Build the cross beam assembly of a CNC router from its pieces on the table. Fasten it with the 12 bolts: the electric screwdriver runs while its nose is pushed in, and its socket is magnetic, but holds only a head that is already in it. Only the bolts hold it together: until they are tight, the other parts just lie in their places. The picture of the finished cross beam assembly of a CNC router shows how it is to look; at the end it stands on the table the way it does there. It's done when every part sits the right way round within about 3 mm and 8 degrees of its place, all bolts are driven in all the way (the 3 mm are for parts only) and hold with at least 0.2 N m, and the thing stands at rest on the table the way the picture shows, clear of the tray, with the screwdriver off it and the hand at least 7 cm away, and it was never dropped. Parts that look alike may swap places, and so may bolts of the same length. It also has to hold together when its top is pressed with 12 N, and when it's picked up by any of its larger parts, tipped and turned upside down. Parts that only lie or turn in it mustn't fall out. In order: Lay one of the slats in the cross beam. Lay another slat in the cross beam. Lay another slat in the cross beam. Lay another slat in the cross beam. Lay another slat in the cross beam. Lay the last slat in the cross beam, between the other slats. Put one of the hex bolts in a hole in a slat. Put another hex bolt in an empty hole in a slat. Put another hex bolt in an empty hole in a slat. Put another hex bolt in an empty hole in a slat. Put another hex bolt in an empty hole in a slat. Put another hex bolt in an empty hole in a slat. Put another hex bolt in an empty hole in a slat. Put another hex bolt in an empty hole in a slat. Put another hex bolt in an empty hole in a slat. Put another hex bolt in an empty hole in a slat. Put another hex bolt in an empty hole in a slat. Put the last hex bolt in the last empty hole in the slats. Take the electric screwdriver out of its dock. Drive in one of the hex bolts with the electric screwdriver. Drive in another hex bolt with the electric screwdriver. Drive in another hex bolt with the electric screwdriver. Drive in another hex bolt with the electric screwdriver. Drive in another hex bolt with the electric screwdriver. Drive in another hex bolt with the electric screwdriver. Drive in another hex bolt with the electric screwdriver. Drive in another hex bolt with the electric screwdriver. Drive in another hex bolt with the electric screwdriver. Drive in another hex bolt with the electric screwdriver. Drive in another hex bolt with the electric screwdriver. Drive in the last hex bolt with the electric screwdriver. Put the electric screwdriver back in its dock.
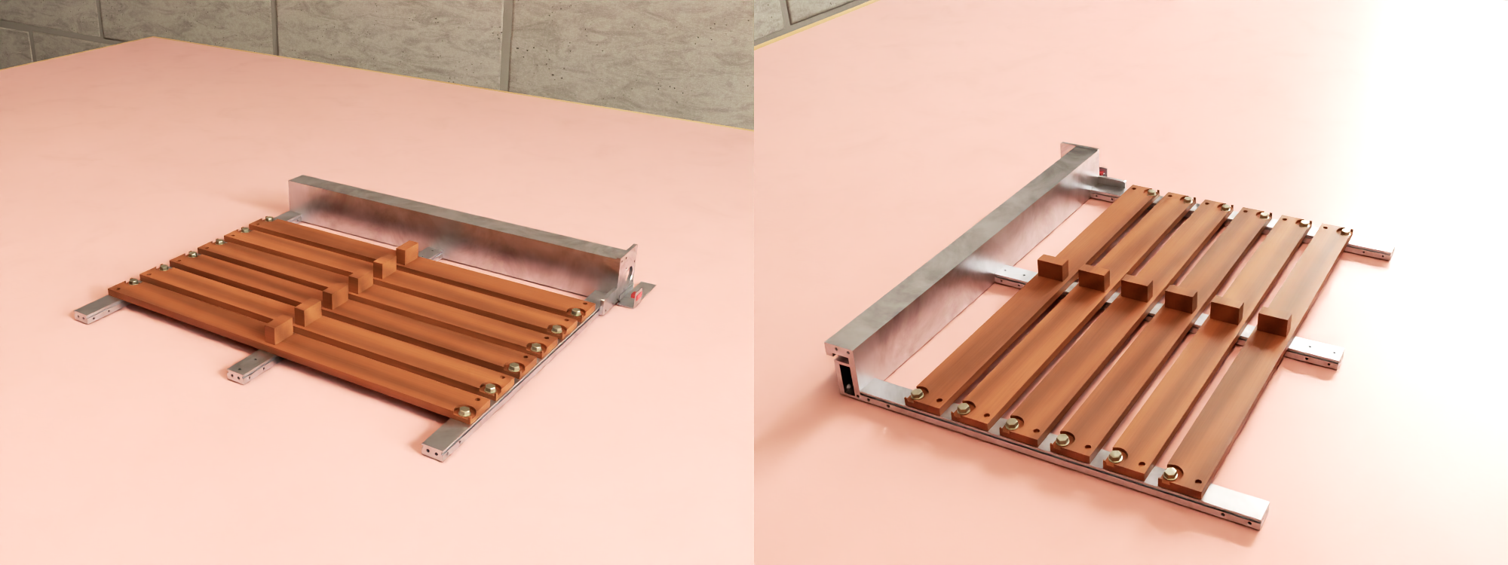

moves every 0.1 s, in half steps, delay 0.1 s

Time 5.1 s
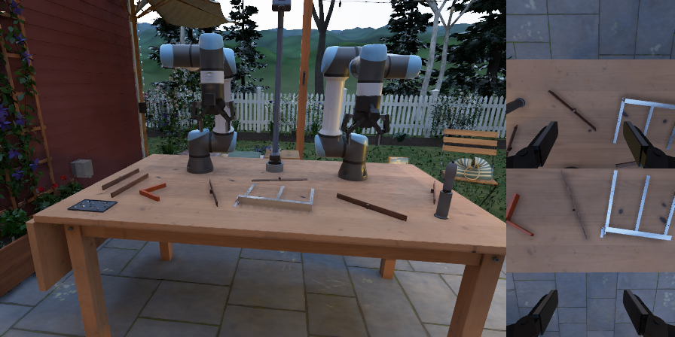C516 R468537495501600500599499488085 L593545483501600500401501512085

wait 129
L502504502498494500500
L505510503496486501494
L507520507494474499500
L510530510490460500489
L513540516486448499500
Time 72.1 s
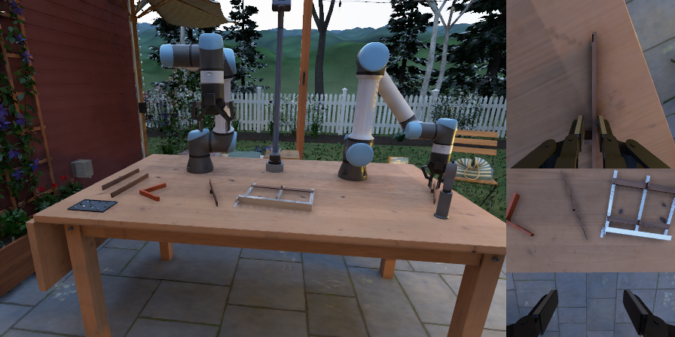C516 R467537495501600500599499488085 L713610560499600501585501447020

L502506500
L500502500
hold
L500500500500500500480
hold
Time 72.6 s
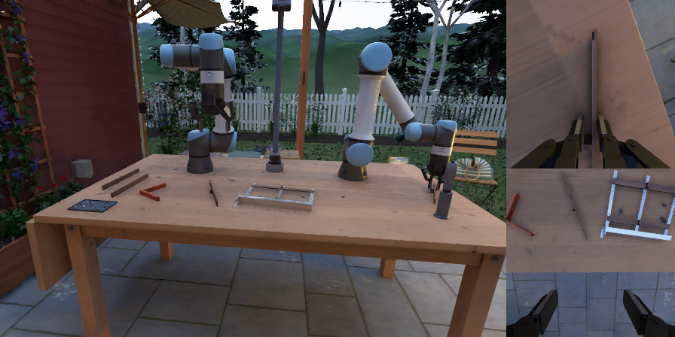C516 R468537495501600500599499488085 L713610560500600501585501447014

hold
hold
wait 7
L498500500
L491500498500498500500
L485500495500494500500
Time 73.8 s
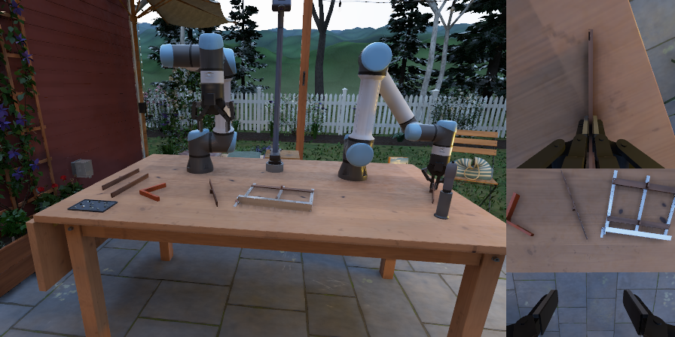C516 R467537495501600500599499488085 L712610560500600501585501447003

L474500491500490500500
L465500486500488500500
L456500482500486500500
L450500481500482500500
L448500481500482500500
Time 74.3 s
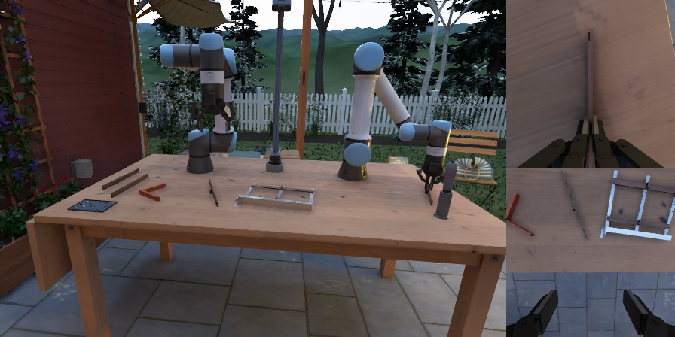C516 R468537495501600500599499488085 L702610556500600501591500459003

L447500479500482500500
L447498479500482500500
L445500480500482502500
L445502480500482502500
L446502482500482500500
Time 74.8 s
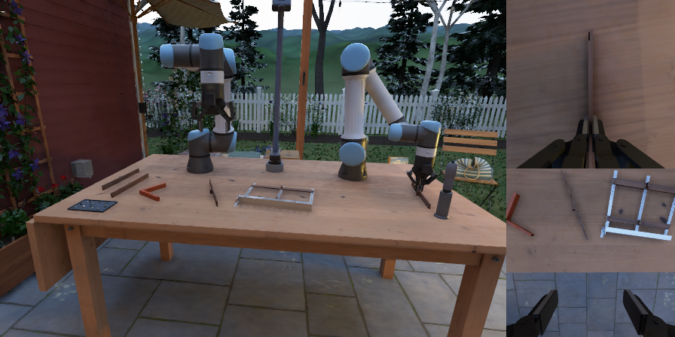C516 R467537495501600500599499488085 L688610550500600501597500475003

L448500481500482500500
L450500481500482502500
L447502479500482502500
L447502479500482500500
L449500479500482500500
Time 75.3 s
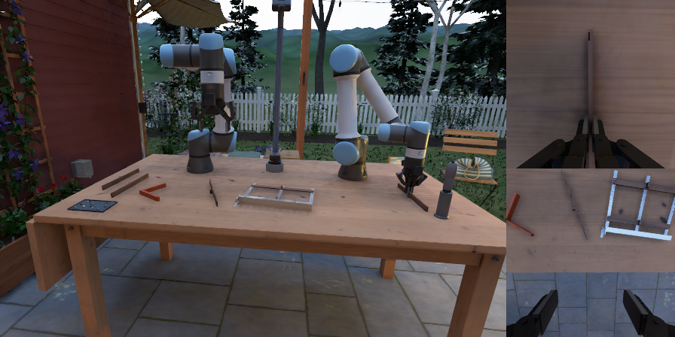C516 R467537495501600500599499488085 L674610545501600501600499493003

L449500479500482502500
L447500479500484502500
L448500481498484502500
L454500484498486500500
L465498486500488500500
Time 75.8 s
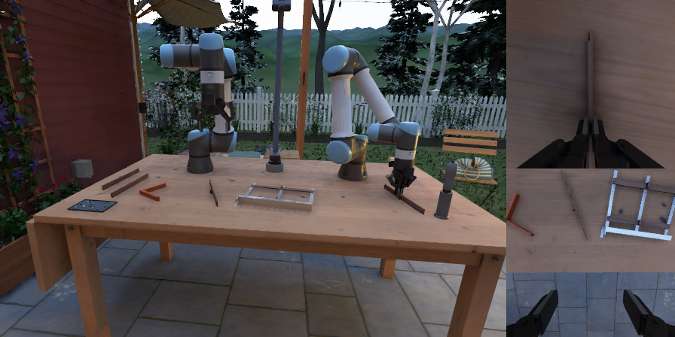C516 R468537495501600500599499488085 L660610540501600501600499509003

L475500488500490502500
L484500493498494502500
hold
L500500498500500500514
hold
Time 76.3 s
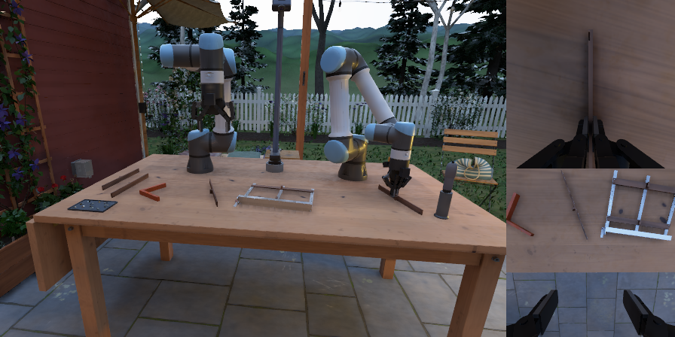C516 R467537495501600500599499488085 L656610538500600501599500514008

hold
hold
L500496500
L500486500
L500476500
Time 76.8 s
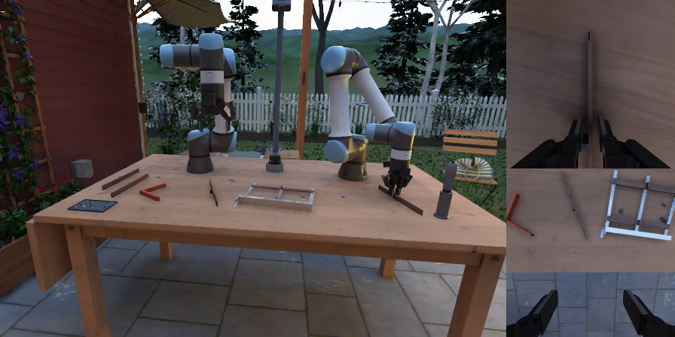C516 R467537495501600500599499488085 L656609538500600501599500514020

L500472500
L500476500
L500488500
L500496500
hold
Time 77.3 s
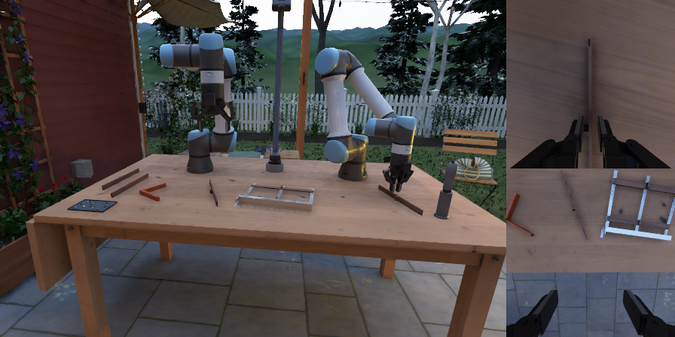C516 R468537495501600500599499488085 L656604538500600501599500514020

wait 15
L500496500
L500490500
L500482498502504500500
L497476496504510501500
L497472496508522500505
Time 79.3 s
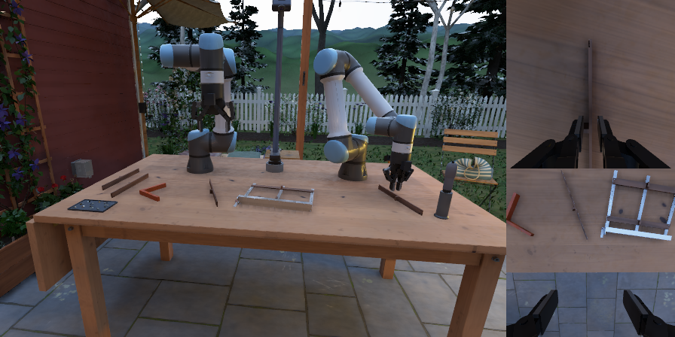C516 R467537495501600500599499488085 L656602538500600502599500511020

L497474496514536499500
L495482495518548499497
L495492495522556498500
L495498495526560495500
L495498493525564491500
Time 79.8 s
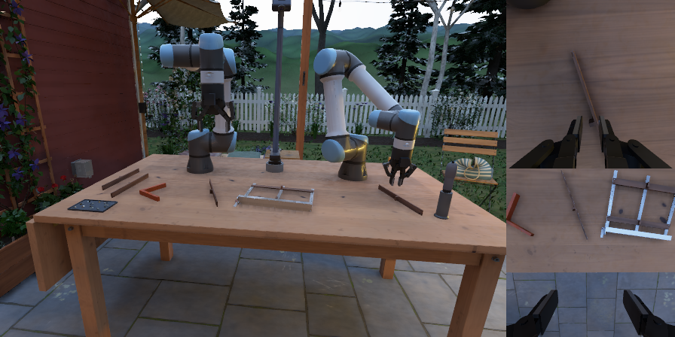C516 R468537495501600500599499488085 L655597537505598517596500471023

L497498493522564488503
L497500494519564484500
L497502494519564482500
L497502493517564481500
L494506489512562479503
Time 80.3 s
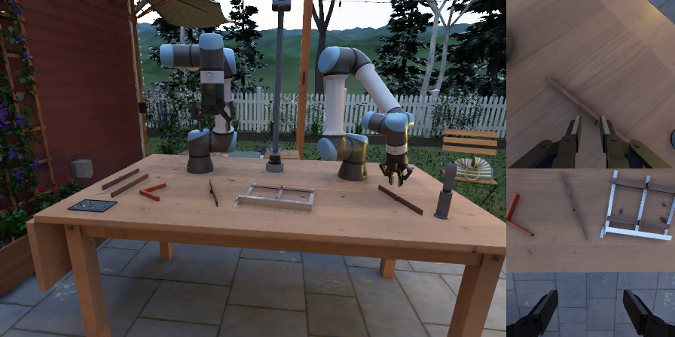C516 R467537495501600500599499488085 L654596535532591525562500421026

L492512487510560480500
L492520487508552480500
L493524487503542483500
L494522491500528490500
L497518496501516494500
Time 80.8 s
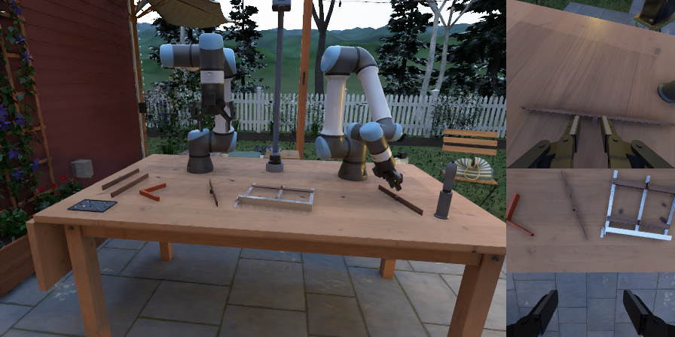C516 R468537495501600500599499488085 L653601532556582511518501402029

L500510498
hold
L500502500
hold
hold
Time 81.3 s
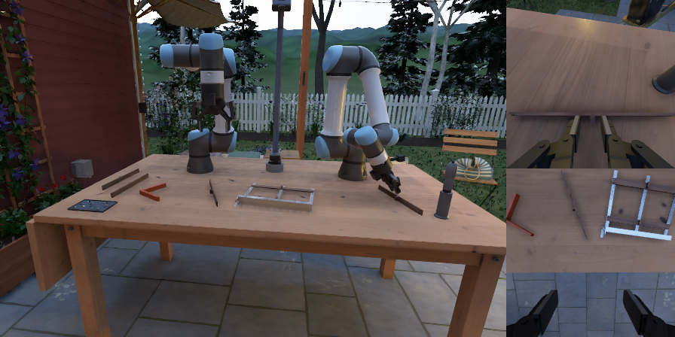C516 R467537495501600500599499488085 L652602531558581509514501401029

hold
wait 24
L500502498500500500503
L498506498500500500503
L497514496500500500492
L497520496
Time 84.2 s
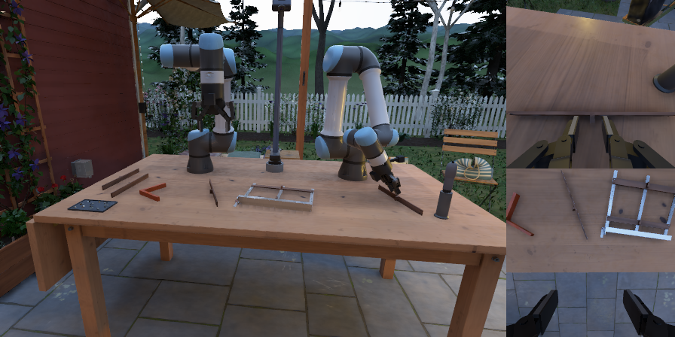C516 R467537495501600500599499488085 L652604531558581509514501401024

L499526496
L500528498
L500524500
L502516500
L502508500500500500503
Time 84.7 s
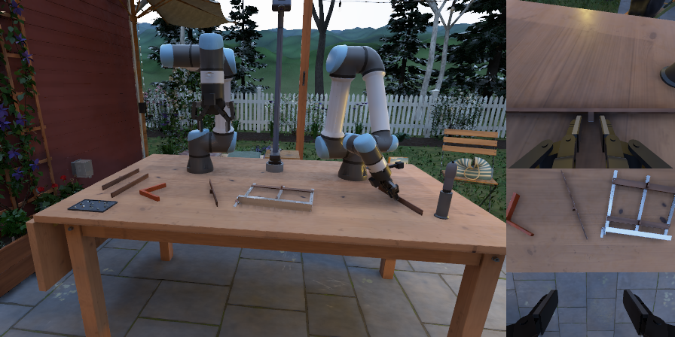C516 R468537495501600500599499488085 L652610530558581509514501401024

L500504502500500500503
L500502500500500500494
L500500500500500500472
hold
hold
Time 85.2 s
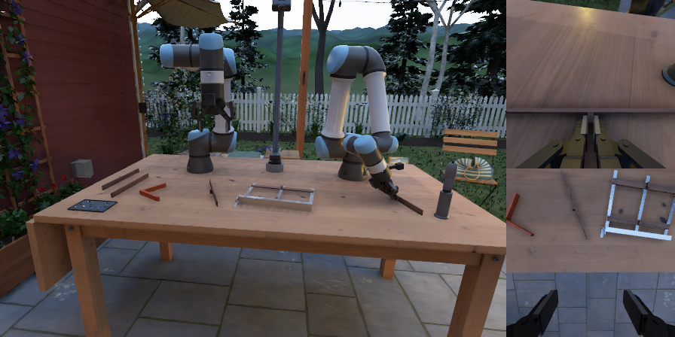C516 R467537495501600500599499488085 L652611530558581509514501401007

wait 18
L500494500
L500486500
L498472500
L492458501498502502500
L476450502499508506500
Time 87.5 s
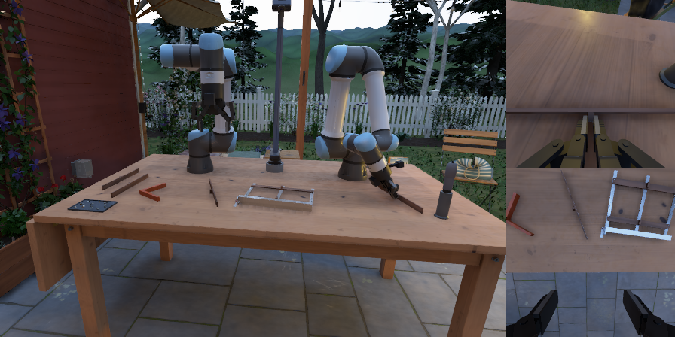C516 R467537495501600500599499488085 L652606530558581509514500401006

L456448506500514512500
L432458509500524520500
L412474510500536531500
L399490515503546538500
L389498517508552541500
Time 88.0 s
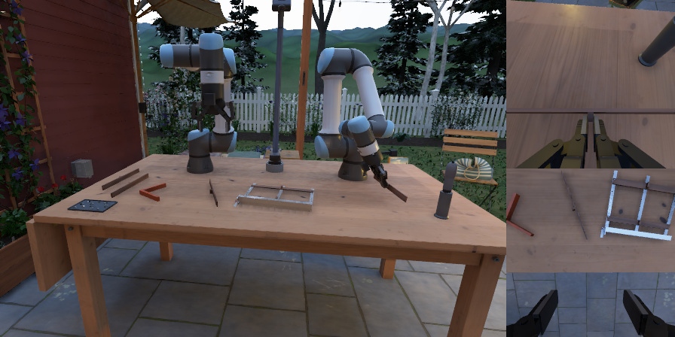C516 R467537495501600500599499488085 L635596532543590497491500400006

L385502517512554544500
L387502517517554546500
L387500517520554543500
L389502517524554540500
L387502517528554540500
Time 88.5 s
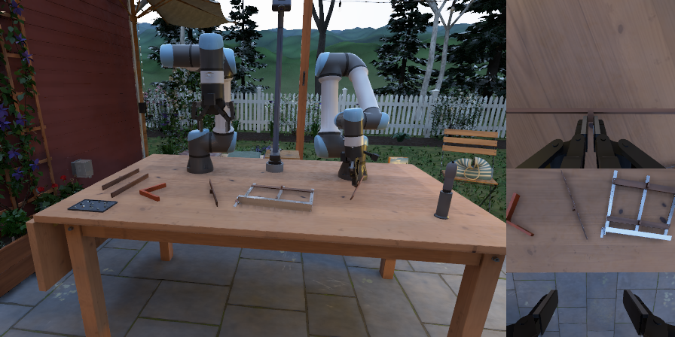C516 R467537495501600500599499488085 L605596537505600499444502417006

L389498517531554537500
L390496519536556532500
L390496521540556527500
L390498521541554525500
L390498521543554521500
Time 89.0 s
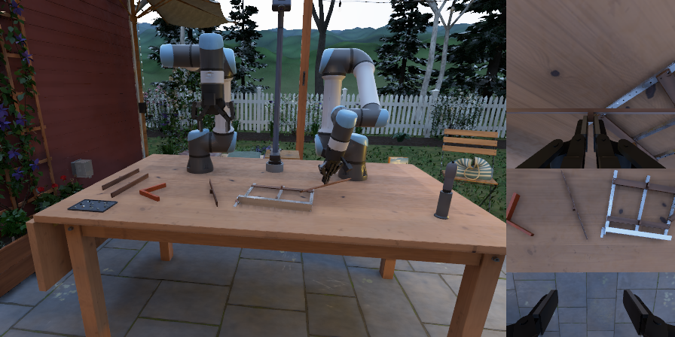C516 R468537495501600500599499488085 L575595543486593533410502457006

L390498523545554514500
L391500525547554510500
L396504521546552506500
L404508518543548502500
L417518515538542499500
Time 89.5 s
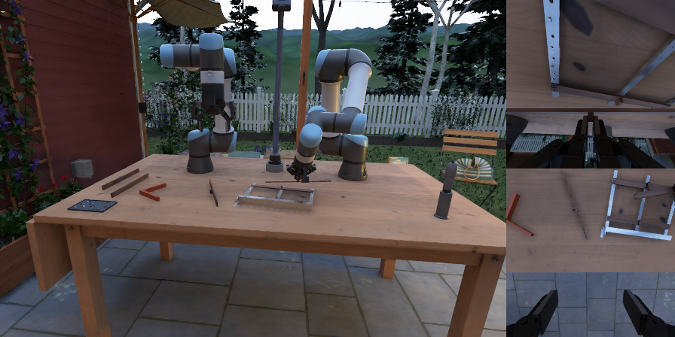C516 R468537495500600500599499488085 L547595548505571570400501506006

L435530512530532496500
L458538506518518497500
R500500500 L476542502508508499500
L490536502
L496526501
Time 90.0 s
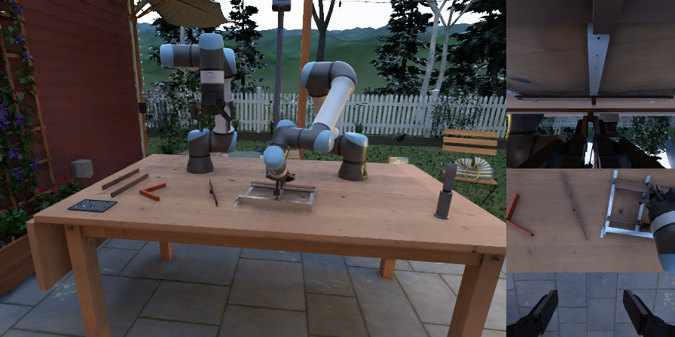C516 R467537495501600500599499488085 L534603550522557579404500526006

L498514500500500500500
hold
R500500500
hold
hold
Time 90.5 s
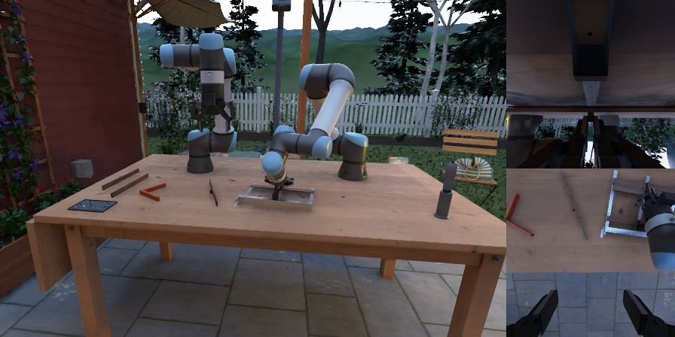C516 R468537495501600500599499488085 L534605551522557579404500526006

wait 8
L500502498
L498506498498498500500
L498506500
L498506500
L500506500
hold
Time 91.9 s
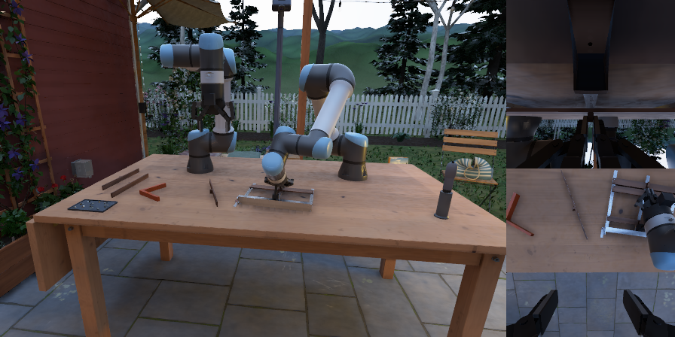C516 R467537495501600500599499488085 L534607550521558579403500525006

L500502500
hold
L500502500500500500514
L500500500500500500511
hold
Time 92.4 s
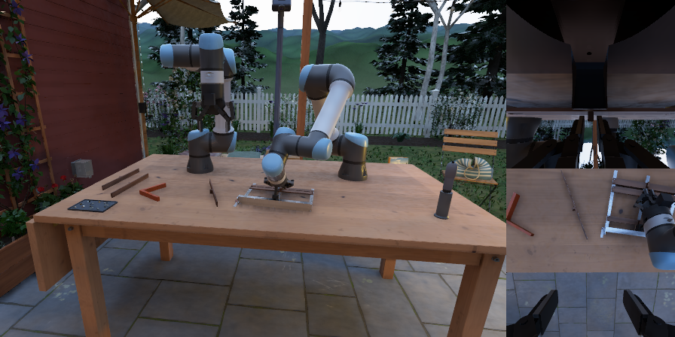C516 R467537495501600500599499488085 L534607550521558579403500526019

hold
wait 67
R499508506498494500500 L500494500
R494518513496484501492 L500486500
R491532526490470500500 L506472499
R487546539486456499489 L512460500
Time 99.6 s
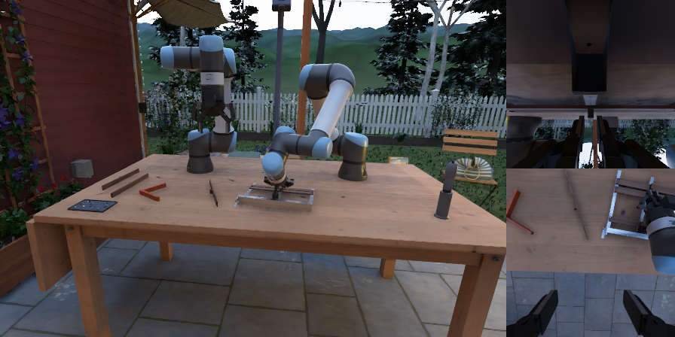C516 R467540497500600498600499496076 L534605551521558579403500526018

R485558550481444497500 L526448497496500501500
R482568556479434494493 L540442495496500501500
R483572560478430492500 L558442493492500501500
R483574562480430490492 L576448492488500502500
R484574564481430485500 L588452492487500505500
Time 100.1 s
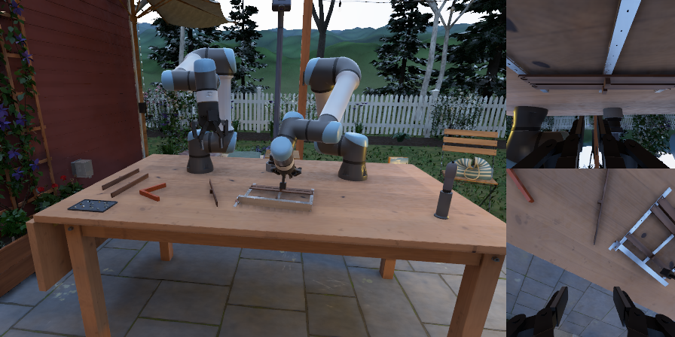C516 R462557511512598483586499552056 L545591549520562576403500525018

R484576564483430485493 L593458489485502505500
R483576562485428483500 L600462489480502504500
R483574560488430480493 L600466491478500504500
R483576560492430479500 L601466493478500504500
R483578562494428479494 L601464493478502502500
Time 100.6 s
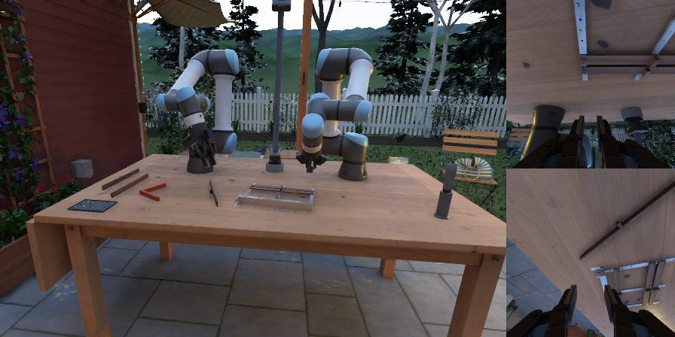C516 R458576526536592483542500591039 L568581547516573566403499525018

R485578562498434480500 L598464492478502502500
R485578560501440482497 L597462488478502504500
R487568551501454486500 L596464490478502504500
R488556543502466489500 L596466492478502502500
R493538528501480496500 L596466492478502502500
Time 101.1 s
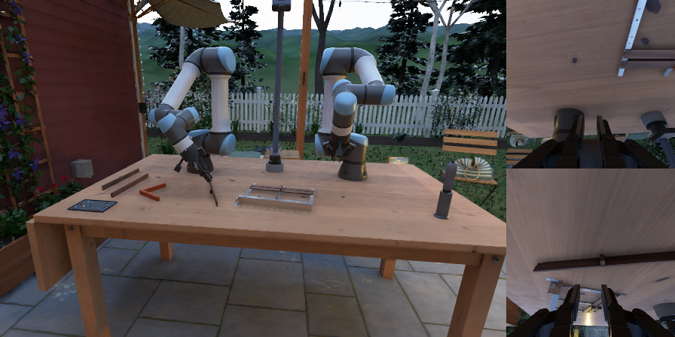C516 R454598543556582509484501599030 L597571545512587549403499525018

R494524513502490500500 L598466490478502502500
R497512505 L600464491478502504500
L600464491480500504500
L598462492480500502500
L600462489480502502500
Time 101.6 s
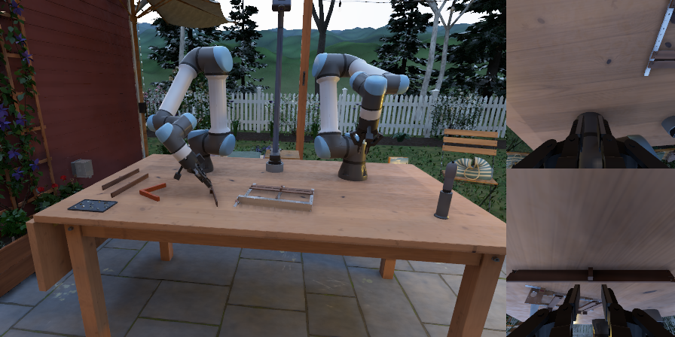C516 R453603546557581513477500597030 L621562543508594533403499525018

L600464489478502502500
L600466489478500502500
L597464488478500502500
L595462488480500504500
L588464490482500503500
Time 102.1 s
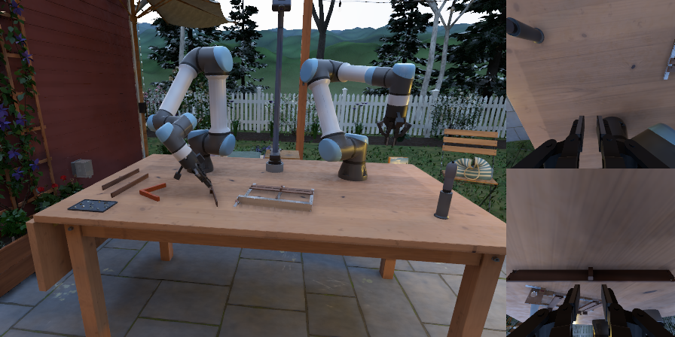C516 R453602546557581513477500597030 L650552540503599512403500525018

L576472492484500503500
L556480496488500500500
L538486497492500500500
L520492496
L508498499
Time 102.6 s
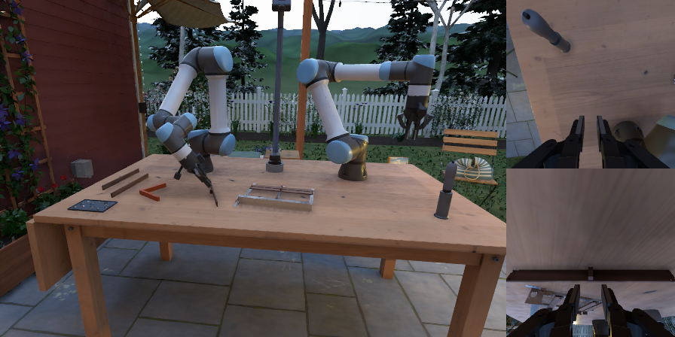C516 R453602546557581513477500597030 L665546539500600501403500525018

hold
hold
hold
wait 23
R500502500500500500497
R498508498
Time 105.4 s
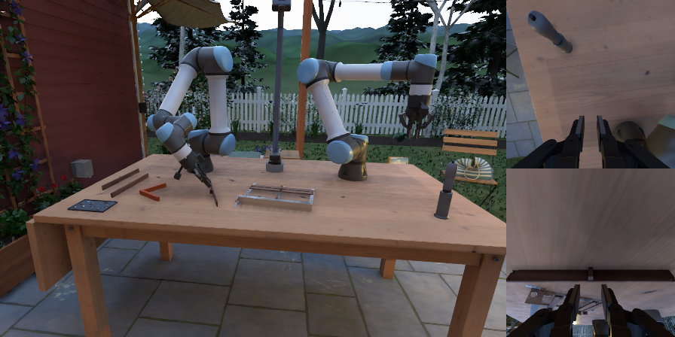C516 R453602546557581513477500597030 L666546538501600501403500525018

R496514499500500500497
R496520501
R498524500
R500526500
R500522502
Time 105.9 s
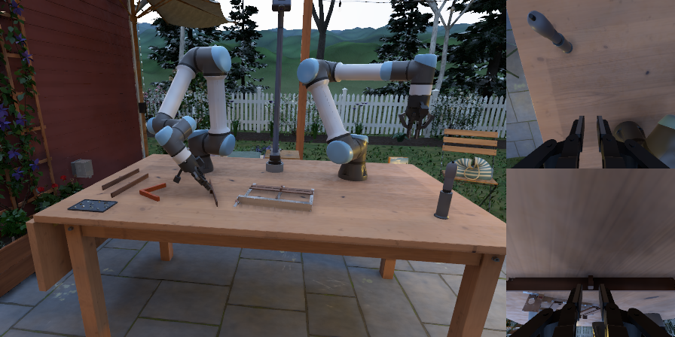C516 R452607546557581513477500597024 L666546538501600501403500525018

R502516502
R502508500498500500503
R500504500498500500503
R500502500500500500497
R500500500
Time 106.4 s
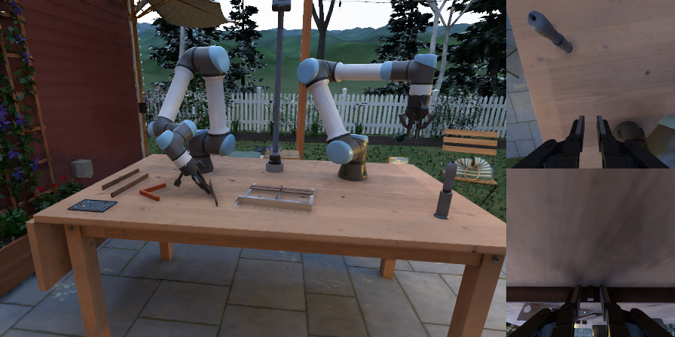C516 R453610546557581513477501597027 L666546538501600501403500525018

R500500500500500500478
hold
hold
hold
hold
hold
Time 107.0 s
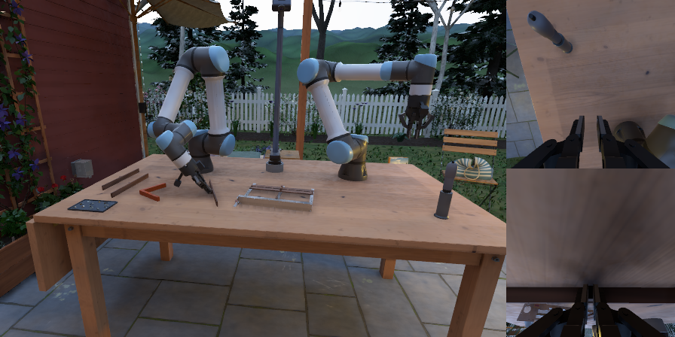C516 R453610546557581513477501597007 L666546538501600501403500525018

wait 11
R500496500
R500488500
R502476500
R508464499500502502500
R516454497499506506500
R530452496498514511500
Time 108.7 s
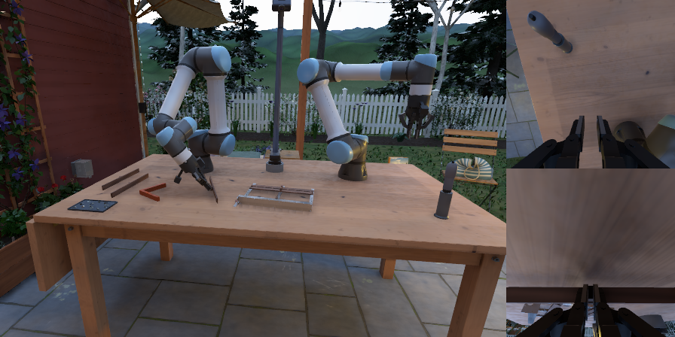C516 R454604546556582512478501598007 L666546538501600501403500525018

R544458494497524517500
R556472494497536527500
R564486494498546535500
R569496497501554540500
R568498495504556542500
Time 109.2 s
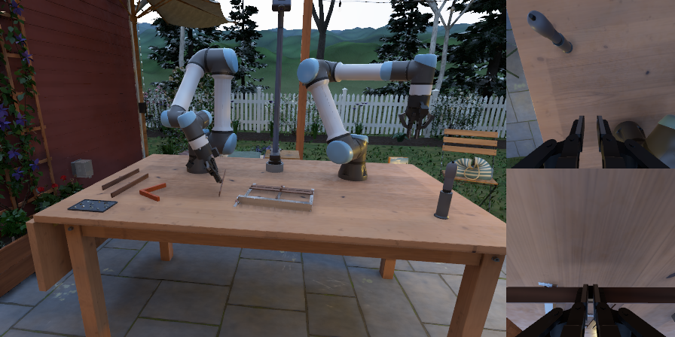C516 R468596544535593498509499600007 L666546538501600501403500525018

R568500495508558543500
R566500496514558542500
R568500495520558539500
R569500497523556536500
R571498499529558533500
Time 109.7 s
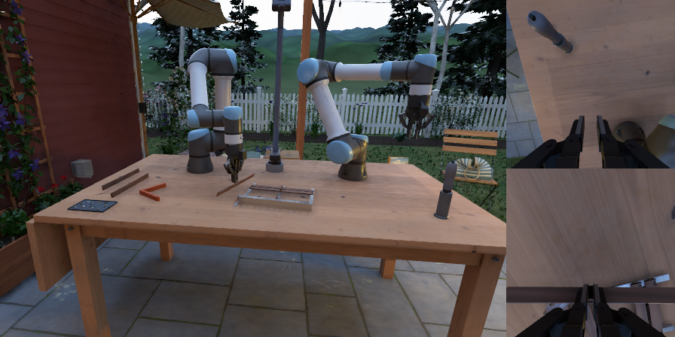C516 R486597543495600503559500581007 L666546538501600501403501525018

R569496501532558529500
R571498501535558526500
R571500501541556523500
R573500499544558518500
R573498499545560512500
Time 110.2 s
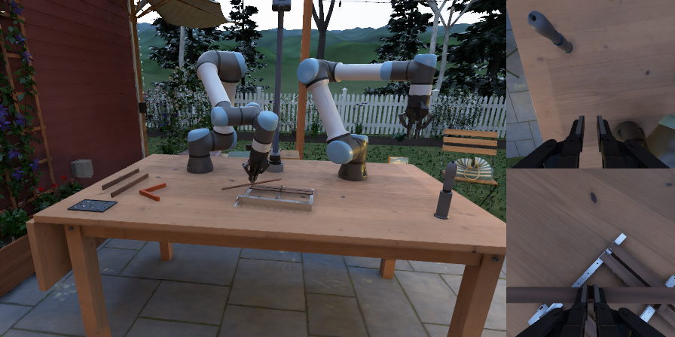C516 R506596544481589541592502540007 L666546538501600501403501525018

R573498501546560508500
R571502499545558504500
R569508497542554498500
R562514494538546495500
R550524495529536493500
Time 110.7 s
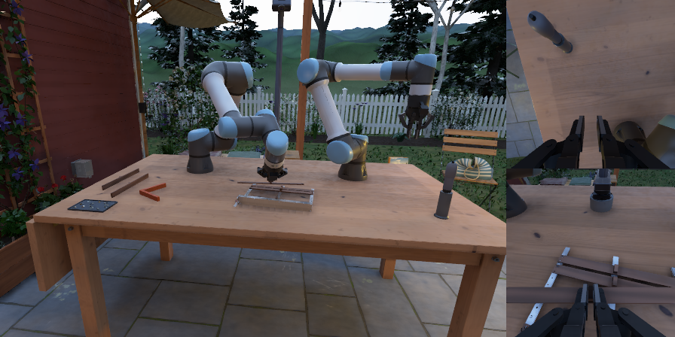C516 R523596544502568573600502495007 L666546538501600501403500525018

R534530496519526494500
R518534497509516496500
R507532497
R502522500
R500514500
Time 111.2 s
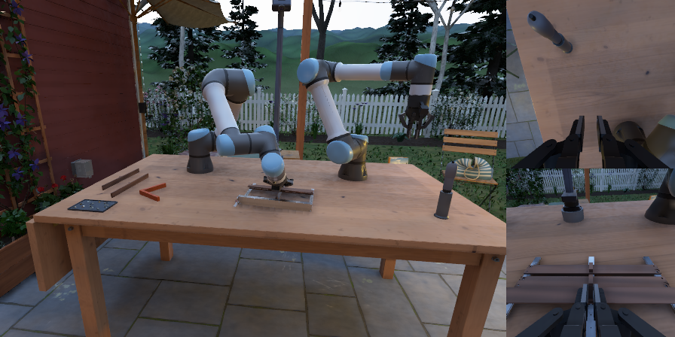C516 R532604543519555581597502476007 L666546538501600501403500525018

hold
hold
hold
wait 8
R500502502
R498504502498500500500
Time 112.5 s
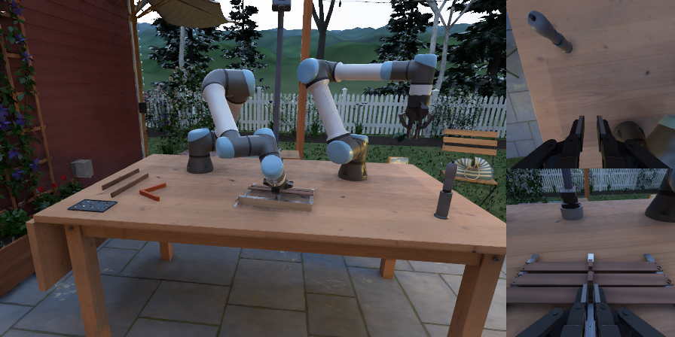C516 R532605543520556581597501476007 L666546538501600501403500525018

R498506502
R500506500498502498500
R500506500
R500504500498500500500
R500504500
